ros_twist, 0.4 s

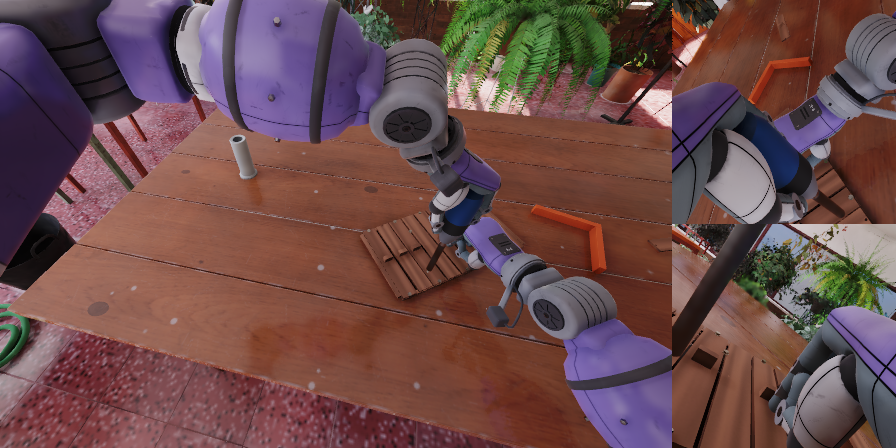R 550 -147 28, 48 27 -84, 73 42 55, 0, tips 21 44 81, 17 47 124, 7 44 74, -10 40 66. L 471 -94 171, -2 -1 -100, -50 87 0, 25, tips 15 -26 124, 21 -69 125, 4 -64 123, -12 -64 122. Base. Head 13 50. Camera 181 17 477, 63 14 -77, 22 -97 0

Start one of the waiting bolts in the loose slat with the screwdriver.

right_twist: {linear: {x: 0.000, y: 0.000, z: 0.000}, angular: {x: 0.00, y: 0.00, z: 0.00}}
right_gripper: {position: 0.000}
right_thumb: {thumb_x: 0.000, thumb_y: 0.000, thumb_z: 0.000}
right_index: {index_x: 0.000, index_y: 0.000, index_z: 0.000}
right_middle: {middle_x: 0.000, middle_y: 0.000, middle_z: 0.000}
right_ring: {ring_x: 0.000, ring_y: 0.000, ring_z: 0.000}
left_twist: {linear: {x: -0.033, y: -0.010, z: -0.002}, angular: {x: 0.00, y: 0.00, z: 0.00}}
left_gripper: {position: 0.010}
left_thumb: {thumb_x: 0.000, thumb_y: 0.000, thumb_z: 0.000}
left_index: {index_x: 0.000, index_y: 0.000, index_z: 0.000}
left_middle: {middle_x: 0.000, middle_y: 0.000, middle_z: 0.000}
left_ring: {ring_x: 0.000, ring_y: 0.000, ring_z: 0.000}
cmd_vel: {linear: {x: 0.000, y: 0.000}, angular: {z: 0.000}}
head: {pan: 0.00, tilt: 0.00}
